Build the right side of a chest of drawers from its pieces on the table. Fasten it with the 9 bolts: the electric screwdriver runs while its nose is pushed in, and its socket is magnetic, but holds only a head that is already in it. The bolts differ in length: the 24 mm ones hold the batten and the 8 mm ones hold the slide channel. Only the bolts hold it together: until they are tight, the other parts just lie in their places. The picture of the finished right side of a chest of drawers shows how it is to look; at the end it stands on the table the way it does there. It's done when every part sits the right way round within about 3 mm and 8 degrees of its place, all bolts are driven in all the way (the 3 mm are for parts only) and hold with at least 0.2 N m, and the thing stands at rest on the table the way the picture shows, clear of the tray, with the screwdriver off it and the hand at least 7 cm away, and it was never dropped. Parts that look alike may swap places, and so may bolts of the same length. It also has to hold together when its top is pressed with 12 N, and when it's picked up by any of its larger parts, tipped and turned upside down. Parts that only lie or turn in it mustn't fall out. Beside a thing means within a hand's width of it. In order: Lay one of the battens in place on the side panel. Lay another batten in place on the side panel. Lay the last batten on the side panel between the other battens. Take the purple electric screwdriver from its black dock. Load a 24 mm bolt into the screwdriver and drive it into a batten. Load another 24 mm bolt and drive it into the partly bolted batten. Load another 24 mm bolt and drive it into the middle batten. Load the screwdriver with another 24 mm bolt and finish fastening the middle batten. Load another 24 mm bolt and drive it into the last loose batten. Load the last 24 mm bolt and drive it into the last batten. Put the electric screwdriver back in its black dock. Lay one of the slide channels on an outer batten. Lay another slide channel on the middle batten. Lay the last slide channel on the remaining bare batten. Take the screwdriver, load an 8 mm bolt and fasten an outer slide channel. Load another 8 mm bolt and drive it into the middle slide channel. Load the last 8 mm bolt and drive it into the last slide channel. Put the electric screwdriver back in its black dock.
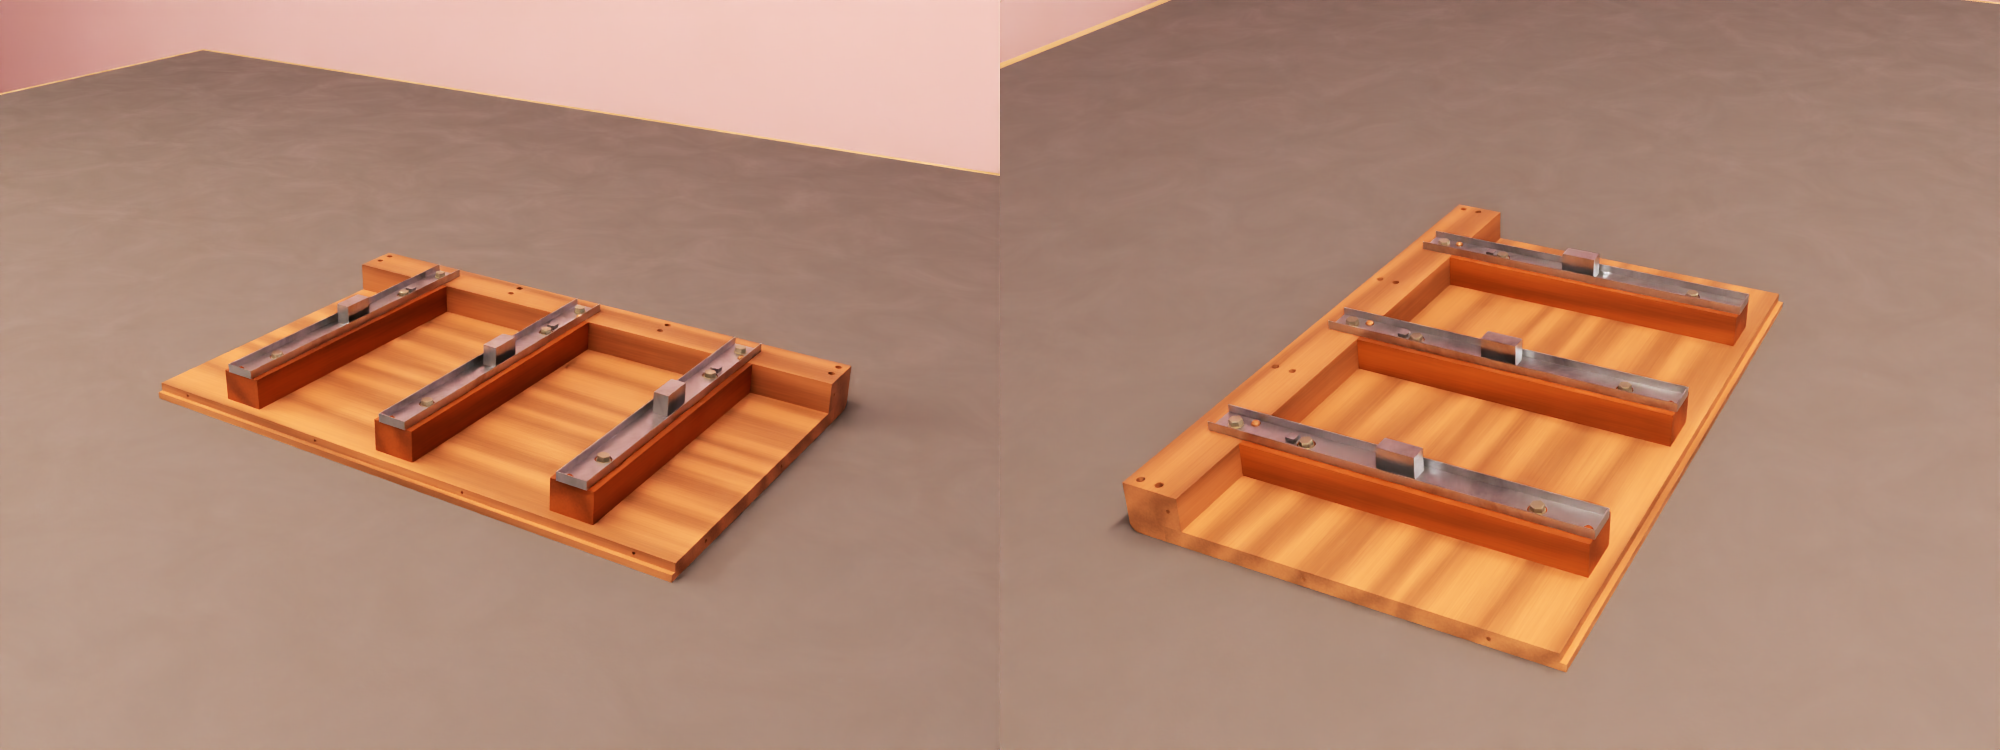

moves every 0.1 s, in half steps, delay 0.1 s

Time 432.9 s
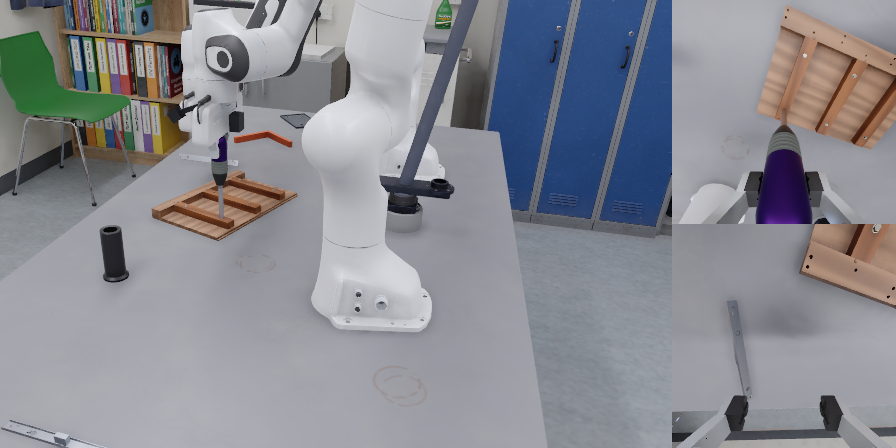C526 R415638651500600500476500403060e501511673 L442617565501600499520501598035e511497501

hold
hold
hold
hold
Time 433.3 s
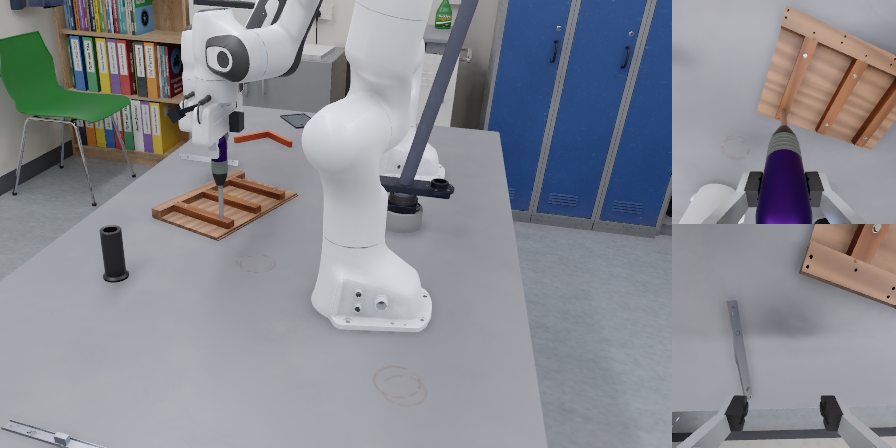C526 R415638651500600500476500403060e501511673 L442617565501600499520501598035e511497501

hold
L501502498
L499496496502498499500
L491494487508498494500
L488498478515500490500
L485500473520500489500
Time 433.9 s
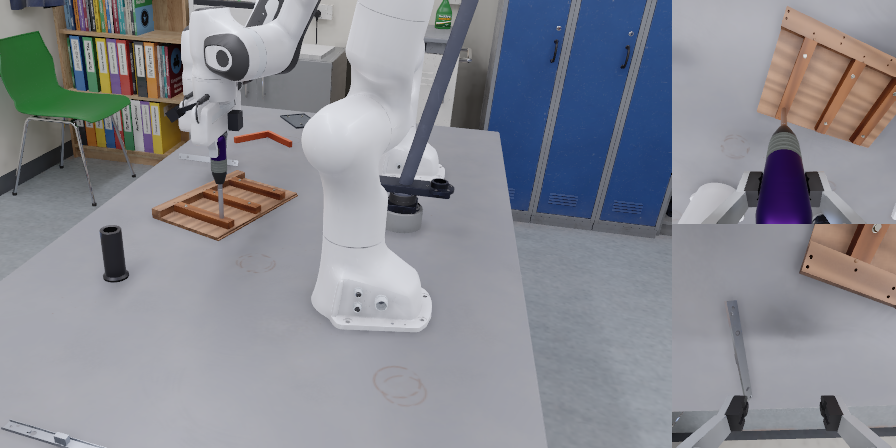C526 R415638651500600500476500403060e501511673 L441616564503600502519497598035e512497500

L484500475517498490500
L482502474517498490500
L482504474518498488500
L481504472520500489500
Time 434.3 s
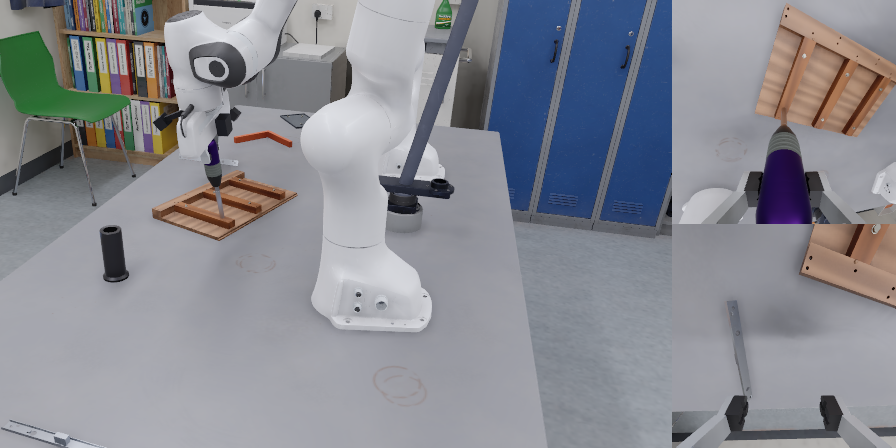C526 R415638651500600500476500403060e501511673 L438617558512598517518481597035e511497498

L484502475517500490500
L490492485
L497482495
L499478498
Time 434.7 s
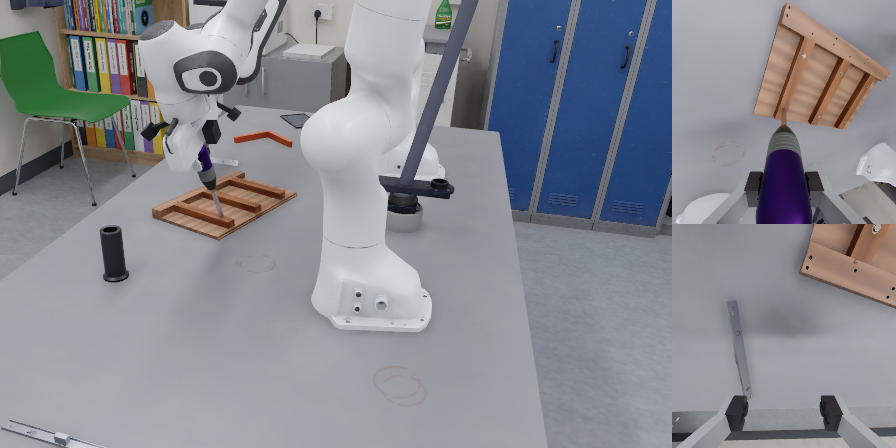C526 R415638651500600500476500403060e501511673 L435618553519594528516469594035e508497497

L497476495
L490470485498500499500
L479462473496500501500
L468456458495500505500
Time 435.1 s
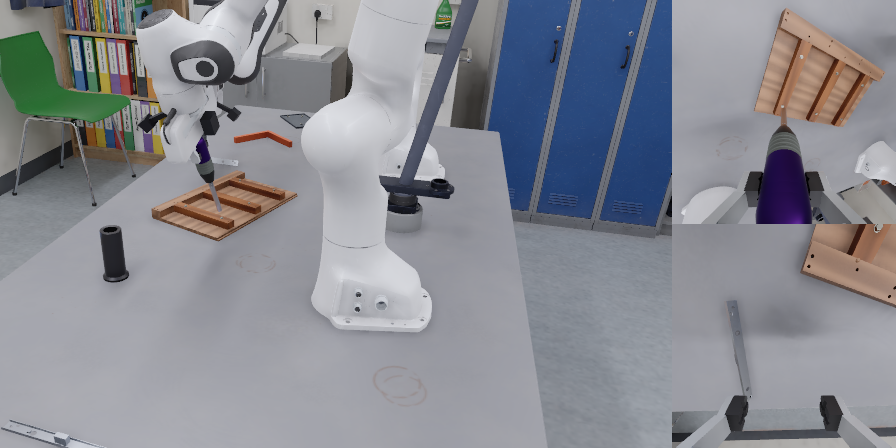C526 R415638651500600500476500403060e501511673 L434613552518595527516470594035e512496494

L461454445492500506500
L452454434488500507500
L446456428485500508500
L441458429487500509500
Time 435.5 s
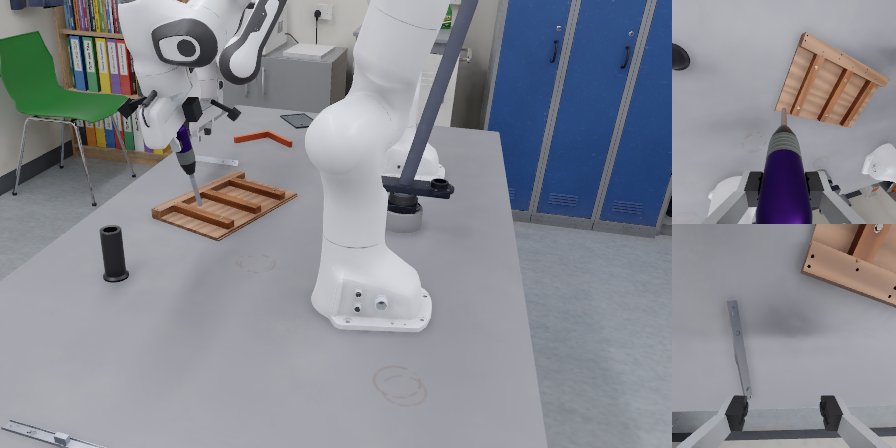C526 R415638651500600500476500403060e501511673 L426604541514597521518477596035e516497491

L443462432487500509500
L444464428485500508500
L445462424485500508500
L447466424487500509500
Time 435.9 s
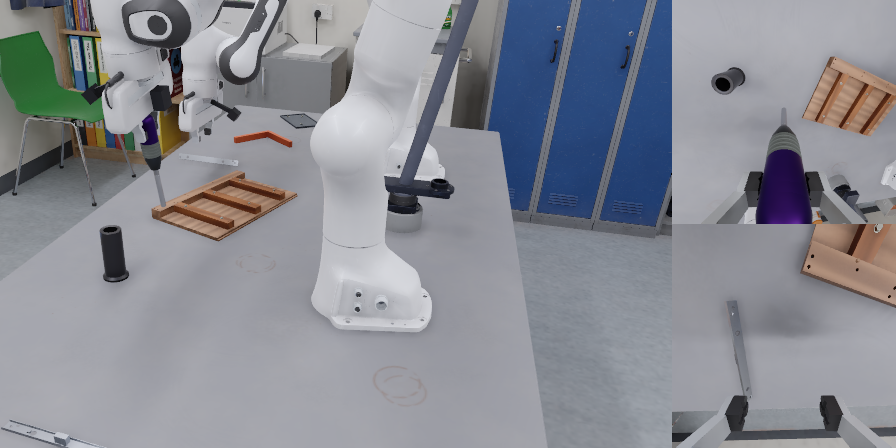C526 R415638651500600500476500403060e501511673 L412594524507599510519489597035e515497491

L451474432487500509500
L460494445488500507500
L470516460490500506500
L479542473
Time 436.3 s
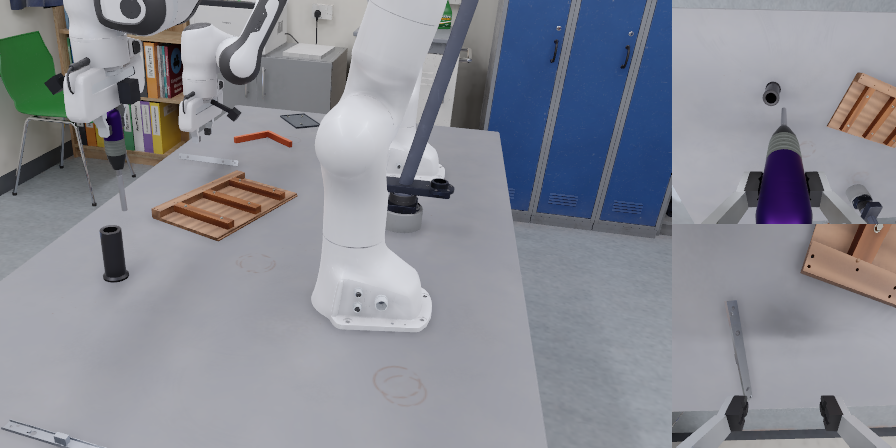C526 R415638651500600500476500403060e501511673 L403590512502600502520497598035e513497491

L485560485498500501500
L493574494
L496578501
L498574501
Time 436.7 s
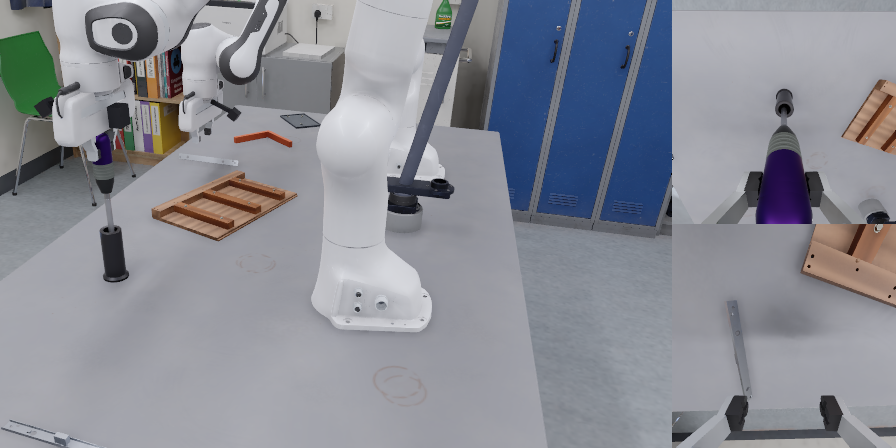C526 R415638651500600500476500403060e501511673 L400602507501600500519500598035e505497493

L499564502
L499552502
L502542501
L502528501
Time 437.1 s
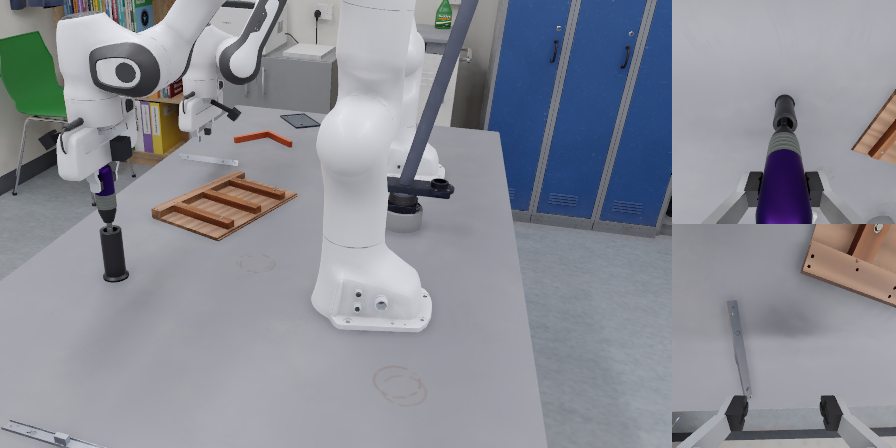C526 R415638651500600500476500403060e501511673 L400616508501600500519500598035e496498495

L500518500
L500508500
L502504501
hold
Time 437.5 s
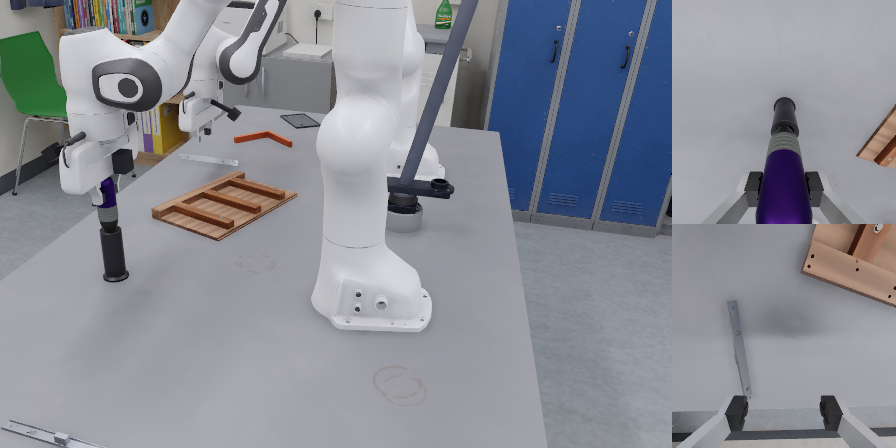C526 R415638651500600500476500403060e501511673 L400620508501600500520500598035e493499496

hold
L500500500
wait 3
L500500500500500500529
hold
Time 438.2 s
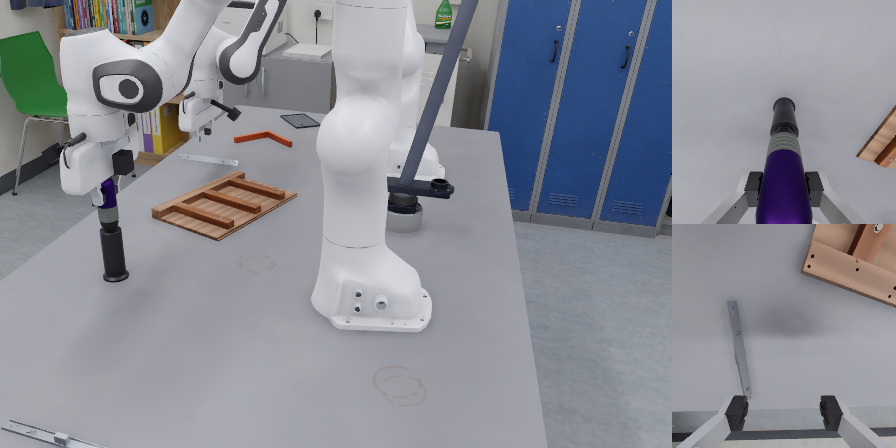C526 R415638651500600500476500403060e501511673 L400621508501600500520500598035e493499496

hold
L500500500
hold
L500494500
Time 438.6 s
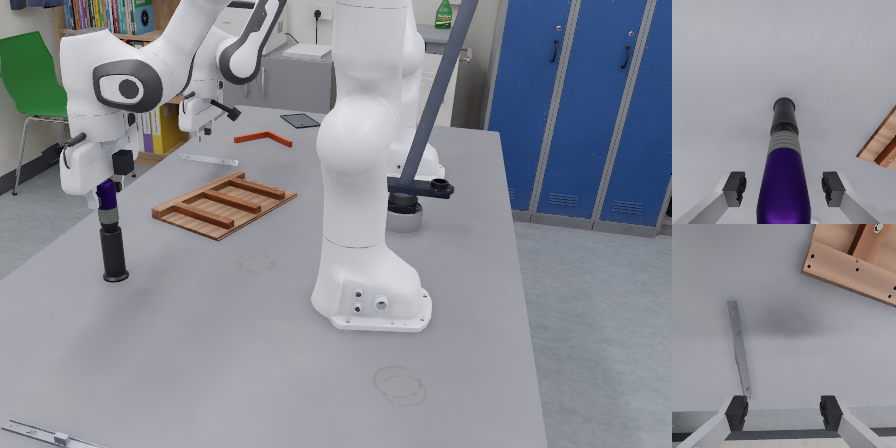C526 R415638651500600500476500403060e501511673 L400621508501600500520500598064e493499496

L500486500
L500470500
L500456500
L499444498
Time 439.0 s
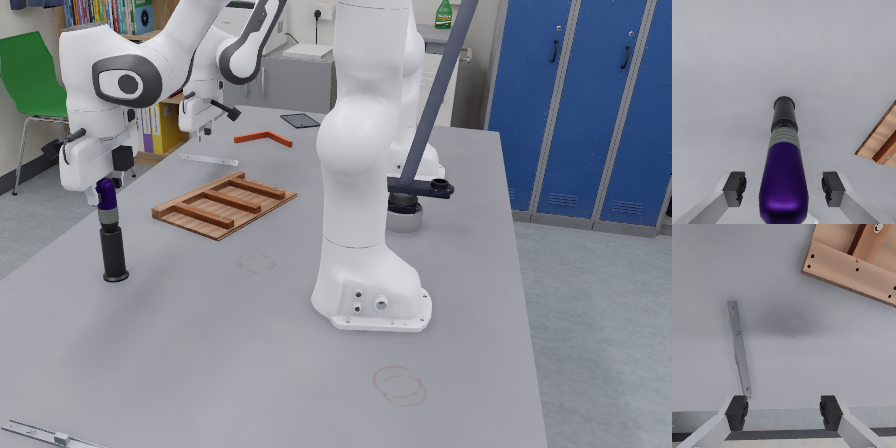C526 R415638651500600500476500403060e501511673 L400618508501600500520500598064e495498496

L502440492500502500496
L505448481
L510464465
L513490446501502498506
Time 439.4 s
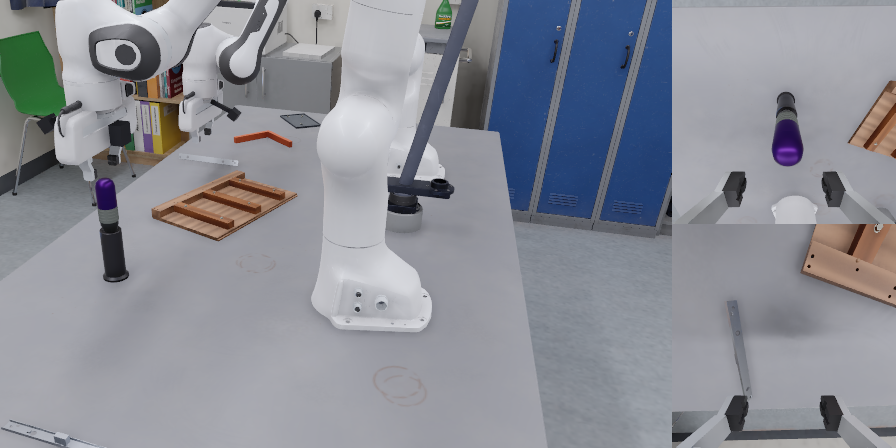C526 R415638651500600500476500403060e501511673 L400606506500600500521500598064e503497493

L517512432
L521528421500502500500
L523532413
L526534408500502500500
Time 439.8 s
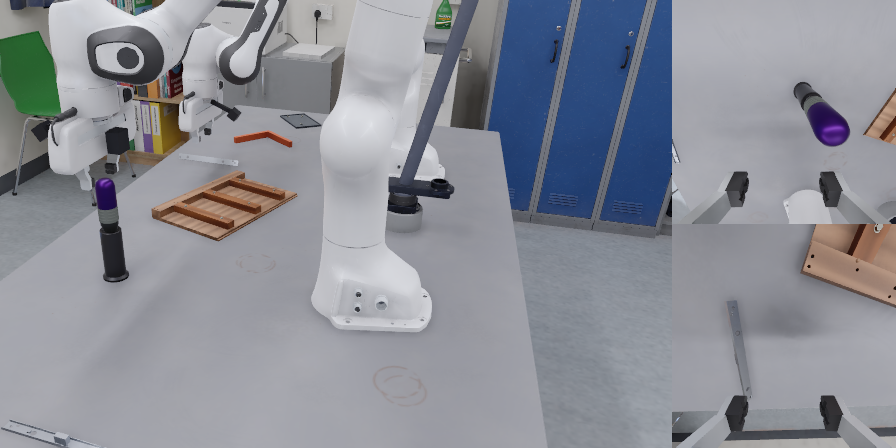C526 R415638651500600500476500403060e501511673 L404607492501600500522500598060e506497491

L527538406498504499500
L526540408
L527540412500502500500
L525540412500502500500
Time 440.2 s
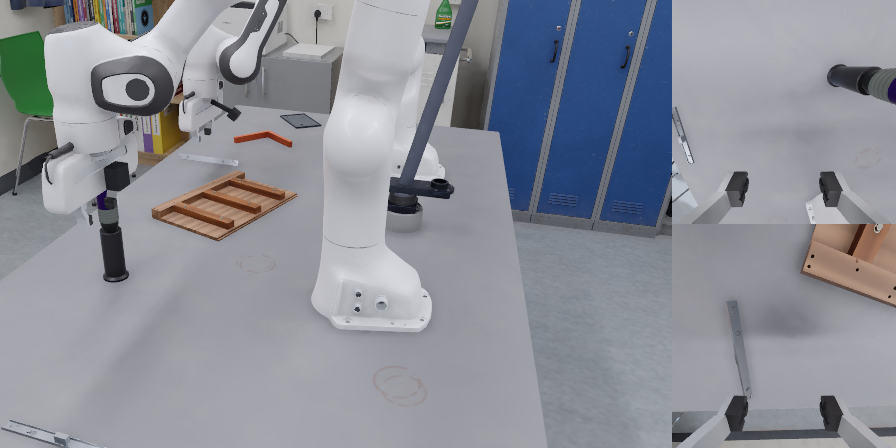C526 R415638651500600500476500403060e501511673 L409615473501600500524500597060e505497488

L525538412498502501500
L526540410498502501500
L522538408500502500500
L522536408500502500500
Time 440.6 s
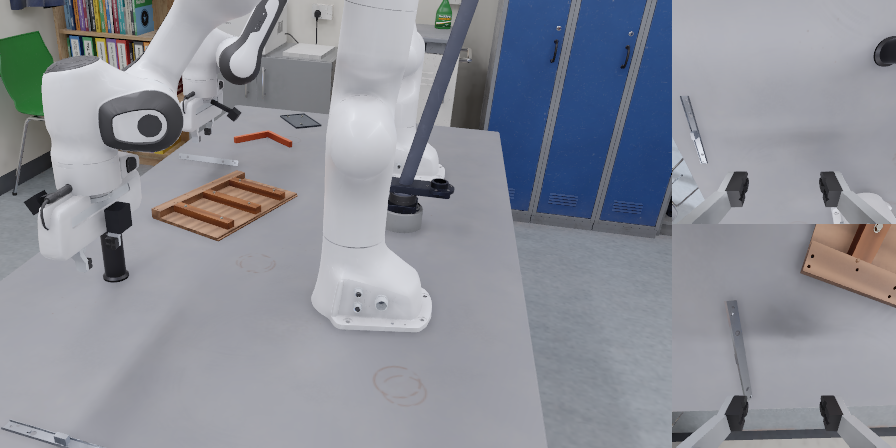C526 R415638651500600500476500403060e501511673 L414623453500600500526500596060e499498486

L521532406498502499500
L524536409498502499500
L524540415
L521538425500502500500
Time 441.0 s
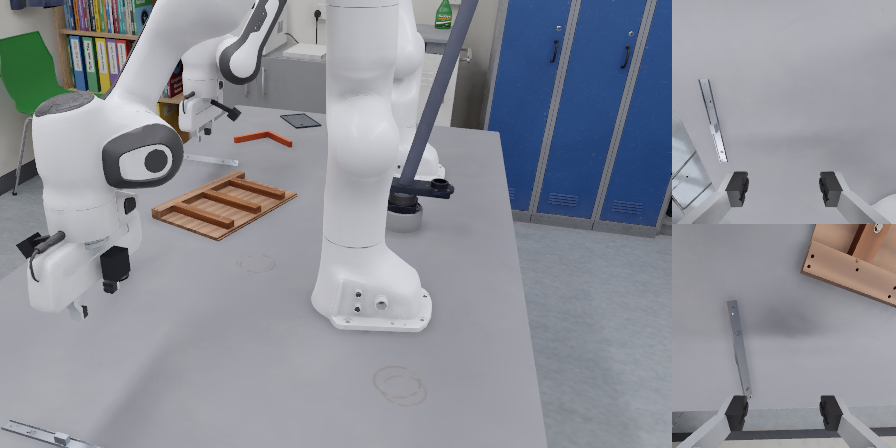C526 R415638651500600500476500403060e501511673 L420632432501600501529499596060e486502482

L516532438
L511524455
L507514469498500501500
L503506482
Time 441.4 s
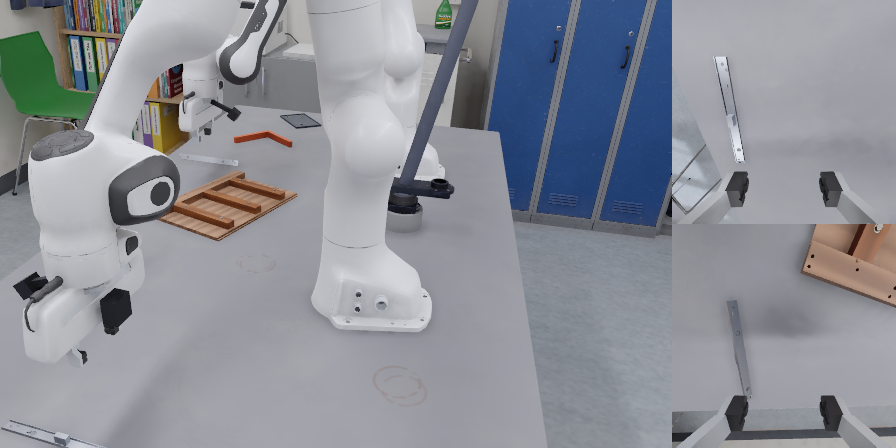C526 R415638651500600500476500403060e501511673 L423638420501600501530499595060e480505479

hold
hold
hold
hold
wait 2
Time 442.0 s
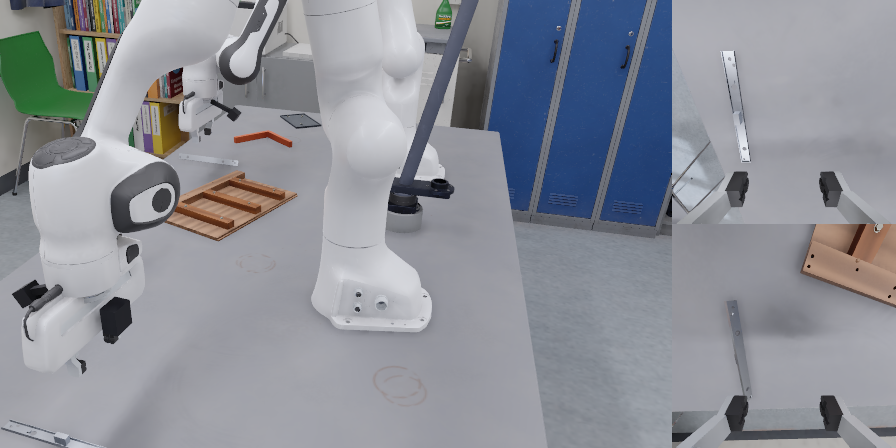C526 R415638651500600500476500403060e501511673 L423638418500600500530500595060e478506478

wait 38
L500500500500502500469
L495504495
L492510485500500500500
L485520471
L479530457498500499500
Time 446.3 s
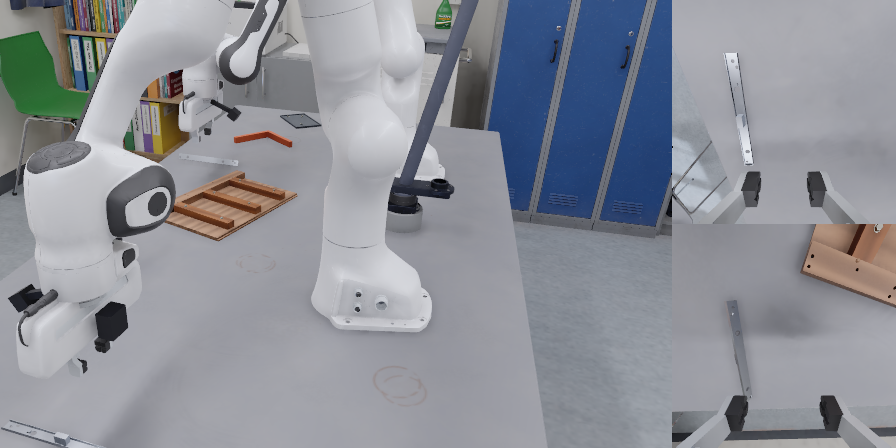C526 R415638651500600500476500403060e501511673 L421640415500600500531500595029e475508477

L476542447
L474546445498498501500
L478548454498498501500
L482546470
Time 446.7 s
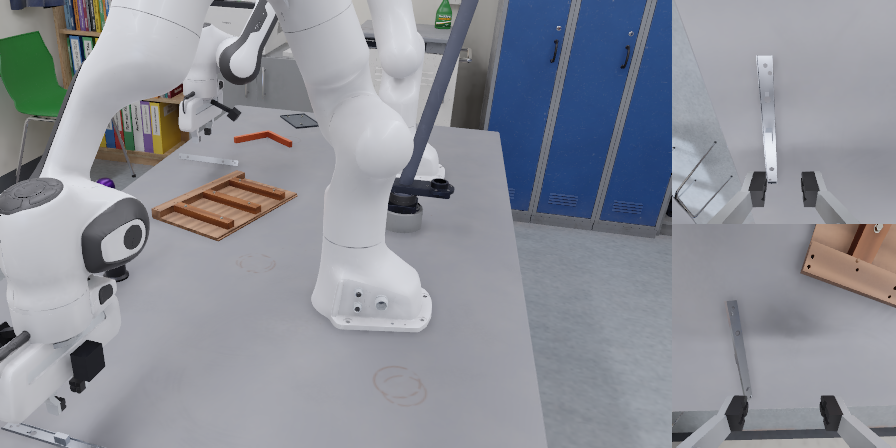C526 R415638651500600500476500403060e501511673 L417648405501600499530501595029e466514472

L490542485
L497536495
L501528502
L501522502
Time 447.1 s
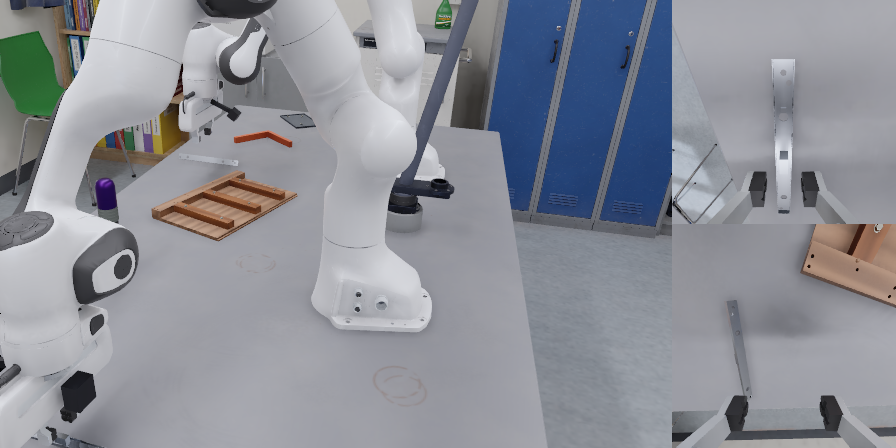C526 R415638651500600500476500403060e501511673 L415658403501600499530501595029e459522467

L500514500
L499510502
hold
hold
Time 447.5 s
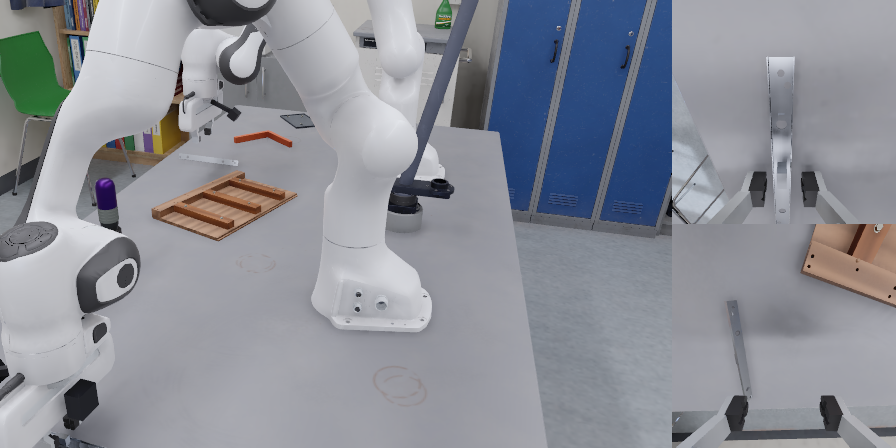C526 R415638651500600500476500403060e501511673 L415660403500600498530501595029e459523466

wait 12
L500500500500500500471
hold
hold
hold
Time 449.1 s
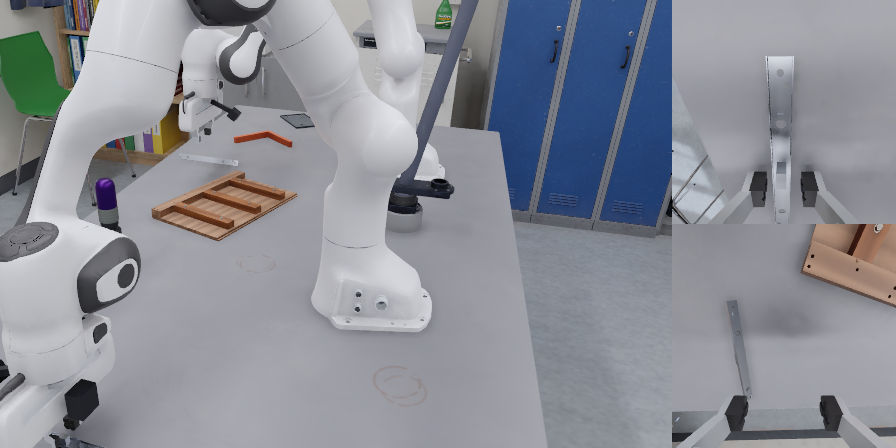C526 R415638651500600500476500403060e501511673 L415660403500600498530501595014e459523466

hold
hold
L500498500
L498492499
L498482499
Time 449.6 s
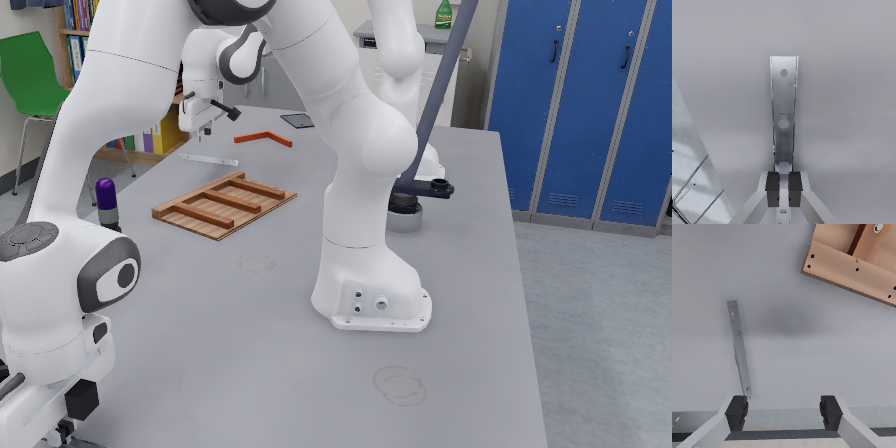C526 R415638651500600500476500403060e501511673 L415660403500600498530501595007e459523466

L500468500
L501454502
L501440511
L503434520
